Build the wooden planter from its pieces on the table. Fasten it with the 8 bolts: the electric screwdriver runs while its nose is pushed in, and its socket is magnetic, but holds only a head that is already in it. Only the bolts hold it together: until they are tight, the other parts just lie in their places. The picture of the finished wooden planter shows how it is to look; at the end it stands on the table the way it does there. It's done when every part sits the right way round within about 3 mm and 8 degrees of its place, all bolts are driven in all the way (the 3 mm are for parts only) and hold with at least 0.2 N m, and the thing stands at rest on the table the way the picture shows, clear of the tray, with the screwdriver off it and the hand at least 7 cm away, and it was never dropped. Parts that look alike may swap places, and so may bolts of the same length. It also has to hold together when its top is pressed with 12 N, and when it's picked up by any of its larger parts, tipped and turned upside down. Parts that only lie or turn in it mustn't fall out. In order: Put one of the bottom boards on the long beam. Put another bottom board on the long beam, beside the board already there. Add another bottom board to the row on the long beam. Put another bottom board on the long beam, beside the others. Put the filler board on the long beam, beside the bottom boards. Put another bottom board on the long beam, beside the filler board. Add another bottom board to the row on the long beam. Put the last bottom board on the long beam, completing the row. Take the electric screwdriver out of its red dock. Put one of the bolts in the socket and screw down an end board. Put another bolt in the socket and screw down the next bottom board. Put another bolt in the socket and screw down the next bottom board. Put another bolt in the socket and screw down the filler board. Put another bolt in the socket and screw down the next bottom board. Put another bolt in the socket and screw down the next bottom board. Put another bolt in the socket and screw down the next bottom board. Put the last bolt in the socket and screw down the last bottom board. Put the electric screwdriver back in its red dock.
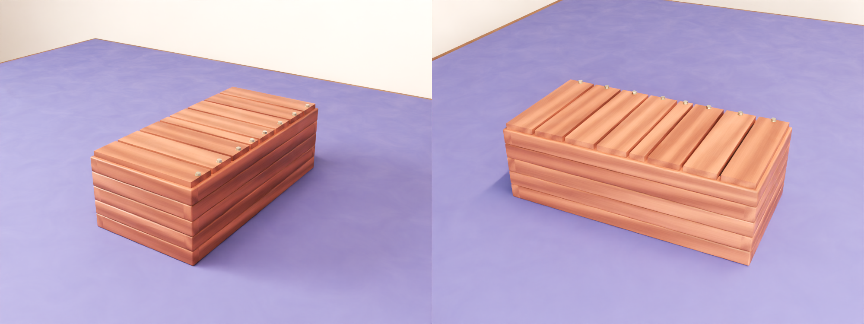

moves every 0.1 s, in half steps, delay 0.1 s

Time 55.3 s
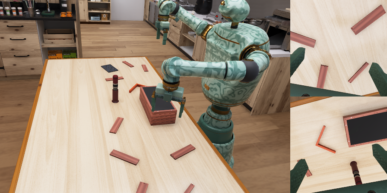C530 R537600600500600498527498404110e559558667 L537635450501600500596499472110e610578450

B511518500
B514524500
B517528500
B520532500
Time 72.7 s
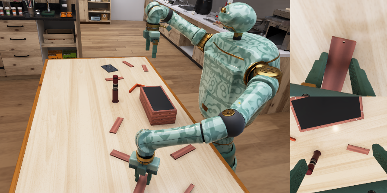C530 R519600539500600498527498404110e541558606 L514685399501600500596499471037e583604397

hold
B500499500
B500494500
B500486500
B500478500
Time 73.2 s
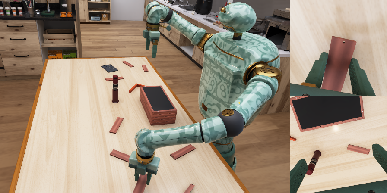C530 R518600541500600498527498404110e540558609 L514686401501600500596499471037e582604399

B500470500
B500463500
B500456500
B500450500
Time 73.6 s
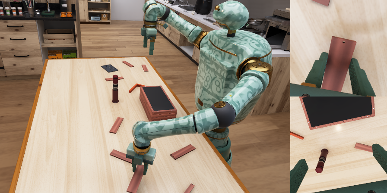C530 R515600554500600498527498404110e537558619 L510686413501600500596499471037e579604409

B500446500
B500441499
B500439499
B500436500
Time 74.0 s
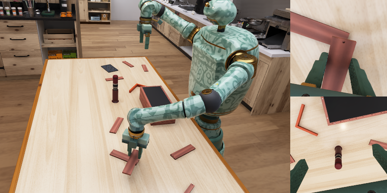C530 R508600580500600498527498404110e530558647 L503686440501600500596499471037e571604438

B500437500
B500437500
B500438500
B500442500
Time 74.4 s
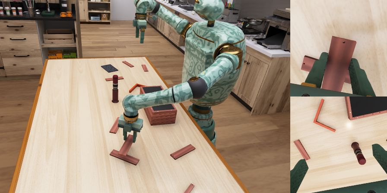C530 R501600606500600498527498404110e523558673 L496685465501600499596499471037e564604463

B500445499
B500451499
B500457500
B500463500
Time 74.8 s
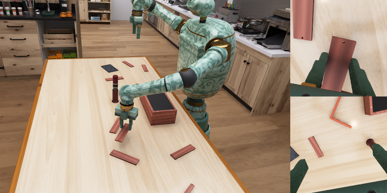C530 R496600625500600498527498404110e518558689 L491685484501600499596499471037e560604479

B500470500
B500479500
B500486500
hold
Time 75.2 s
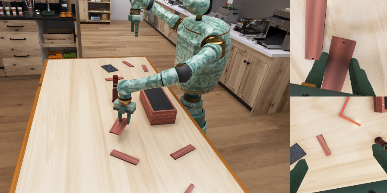C530 R493600636500600498527498404110e515558702 L488685495501600499596499471037e556604492

hold
hold
hold
hold
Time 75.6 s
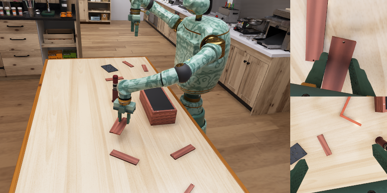C530 R493600636500600498527498404110e515558703 L488686495501600500596499471037e556604493

hold
hold
hold
hold
